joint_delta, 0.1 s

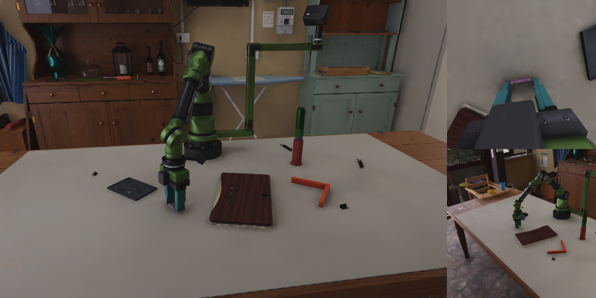R joints 0 40 -20 99 4 49 18, 434 -124 13, 2 -4 -100, -85 -52 0, 47. Camera 1257 -93 507, -92 14 -36, 15 99 0

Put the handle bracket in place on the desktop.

R500500500500500500500488
